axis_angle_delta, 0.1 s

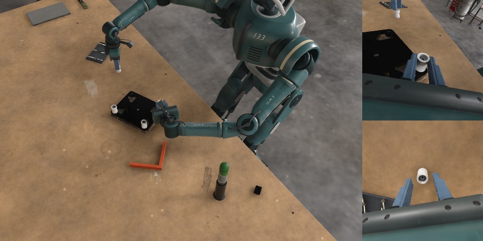R 524 -462 50, -1 0 -100, 44 90 -1, 43. L 487 -105 60, -29 -90 -31, -95 31 0, 23. Base. Camera 988 813 1256, -34 -52 -78, -83 55 0

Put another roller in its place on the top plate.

left position: 0.1 -0.1 -0.2; gripper: 1.5
base: 0.0 0.0 0.0
